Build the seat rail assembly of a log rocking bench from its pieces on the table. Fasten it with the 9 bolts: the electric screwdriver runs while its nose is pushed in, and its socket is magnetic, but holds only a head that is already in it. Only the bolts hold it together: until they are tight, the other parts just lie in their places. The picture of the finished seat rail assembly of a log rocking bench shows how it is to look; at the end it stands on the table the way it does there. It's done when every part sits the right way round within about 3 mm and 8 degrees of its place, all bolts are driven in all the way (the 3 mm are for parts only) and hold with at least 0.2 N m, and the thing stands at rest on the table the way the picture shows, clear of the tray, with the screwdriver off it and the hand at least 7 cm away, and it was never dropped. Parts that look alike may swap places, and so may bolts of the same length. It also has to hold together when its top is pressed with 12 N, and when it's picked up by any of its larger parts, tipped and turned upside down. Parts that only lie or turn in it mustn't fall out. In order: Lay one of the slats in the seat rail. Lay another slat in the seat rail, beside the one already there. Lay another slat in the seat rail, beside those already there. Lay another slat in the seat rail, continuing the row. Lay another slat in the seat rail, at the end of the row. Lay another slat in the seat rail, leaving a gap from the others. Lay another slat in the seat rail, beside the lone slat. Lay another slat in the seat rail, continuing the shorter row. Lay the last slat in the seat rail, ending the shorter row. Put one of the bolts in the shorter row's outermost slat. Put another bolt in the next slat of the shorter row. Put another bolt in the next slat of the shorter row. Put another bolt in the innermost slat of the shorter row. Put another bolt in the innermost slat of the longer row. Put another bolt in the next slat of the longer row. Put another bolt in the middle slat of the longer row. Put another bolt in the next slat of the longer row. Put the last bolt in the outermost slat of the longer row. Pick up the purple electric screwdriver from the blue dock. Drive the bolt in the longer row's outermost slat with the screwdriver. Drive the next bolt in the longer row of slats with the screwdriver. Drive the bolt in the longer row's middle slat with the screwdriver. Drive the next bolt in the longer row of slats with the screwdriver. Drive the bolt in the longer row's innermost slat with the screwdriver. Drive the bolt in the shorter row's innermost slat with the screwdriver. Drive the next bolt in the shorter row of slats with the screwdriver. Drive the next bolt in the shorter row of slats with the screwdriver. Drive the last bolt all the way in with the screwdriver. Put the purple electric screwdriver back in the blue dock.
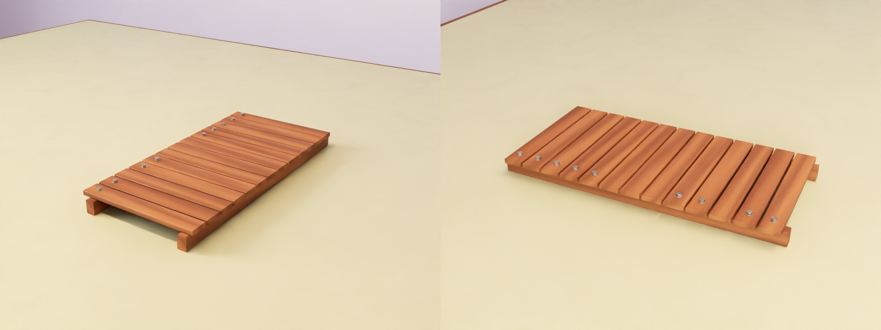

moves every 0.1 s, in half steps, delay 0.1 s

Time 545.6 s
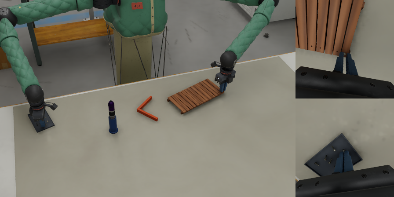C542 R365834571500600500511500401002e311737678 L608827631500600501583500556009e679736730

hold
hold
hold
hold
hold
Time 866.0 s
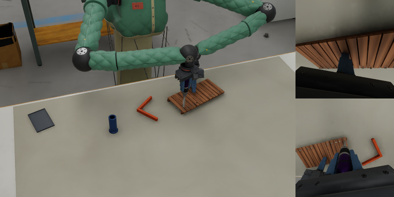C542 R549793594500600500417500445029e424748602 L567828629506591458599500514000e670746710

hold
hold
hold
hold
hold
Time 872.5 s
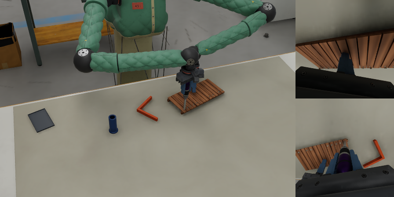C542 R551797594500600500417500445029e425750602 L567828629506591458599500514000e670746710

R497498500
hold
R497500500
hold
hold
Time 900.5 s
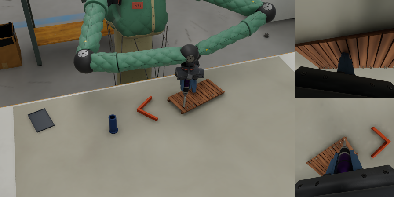C542 R550792595500600500402500478029e425751603 L567828629506591458599500514000e670745710

hold
hold
hold
hold
hold
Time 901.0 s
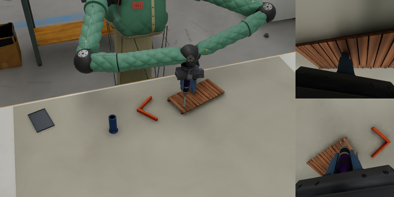C542 R550792595500600500402500478029e425751603 L567828629506591458599500514000e670745710

hold
hold
hold
hold
hold
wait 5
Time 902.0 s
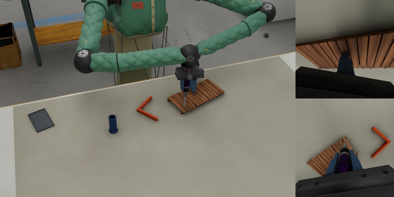C542 R550792595500600500402500478029e425751603 L567828629506591458599500514000e670745710

hold
hold
hold
hold
hold
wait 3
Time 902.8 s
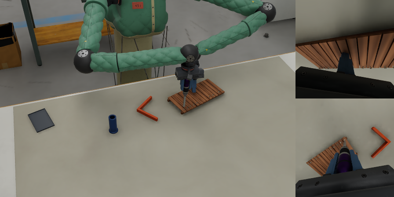C542 R550792595500600500402500478029e425751603 L567828629506591458599500514000e670745710

hold
hold
hold
hold
hold
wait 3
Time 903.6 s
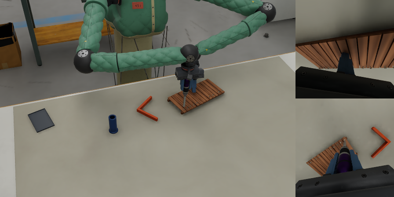C542 R550792595500600500402500478029e425751603 L567828629506591458599500514000e670745710

hold
hold
hold
hold
hold
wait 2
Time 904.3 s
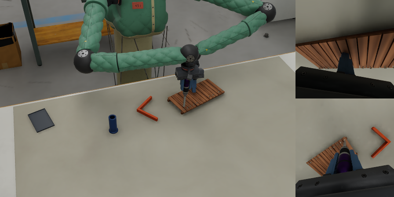C542 R550792595500600500402500478029e425751603 L567828629506591458599500514000e670745710

hold
hold
hold
hold
hold
hold
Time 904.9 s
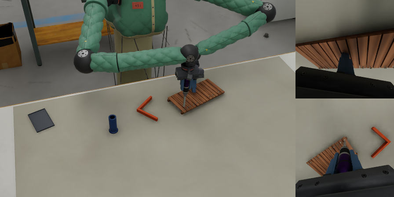C542 R550792595500600500402500478029e425751603 L567828629506591458599500514000e670745710

hold
hold
hold
hold
hold
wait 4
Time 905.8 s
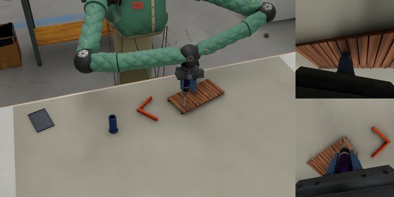C542 R550792595500600500402500478029e425751603 L567828629506591458599500514000e670745710

hold
hold
hold
hold
hold
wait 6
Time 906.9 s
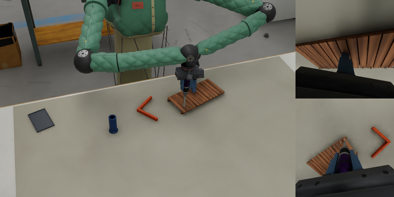C542 R550792595500600500402500478029e425751603 L567828629506591458599500514000e670745710

hold
hold
hold
hold
R499504499500510500500
R498514496500520500500
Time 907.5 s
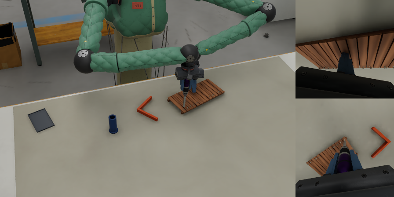C542 R550792594500600500402500479029e425751603 L567828629506591458599500514000e670745710

R498516496500520500500
R499512499500514500500
R499506501
R500502503
hold
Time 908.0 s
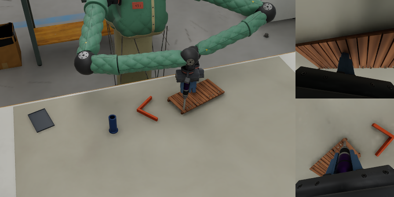C542 R550797594500600500400500491029e425754603 L567828629506591458599500514000e670745710

R499498501
R499500501
hold
hold
R497502500
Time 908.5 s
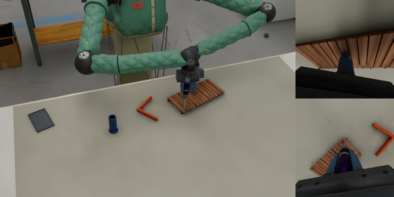C542 R551797594500600500400500491029e425754603 L567828629506590458599500514000e670745710

hold
hold
R497502500
hold
R497502497
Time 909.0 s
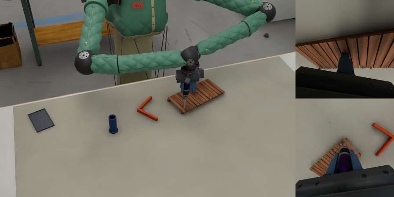C542 R550797594500600501400500491029e425754603 L567828629506590458599500514000e670745710

hold
hold
hold
hold
hold
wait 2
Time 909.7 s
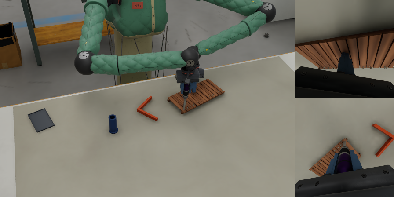C542 R550797593500600501400500491029e425754603 L567828629506591458599500514000e670745710

hold
hold
R499500501
R499502501
R497504500
R497506500499500499500
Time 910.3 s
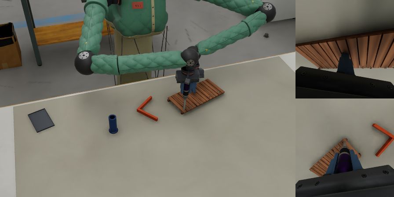C542 R550797593500600501400500491029e425754603 L567828629506591458599500514000e670745710

hold
R497504500
R497506500
R499506501
hold
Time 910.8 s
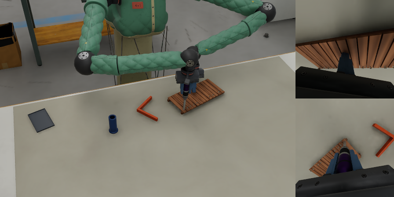C542 R550798593500600501400500491029e425755603 L567828629506590458599500514000e670745710

hold
R499506501
hold
R497506500
hold
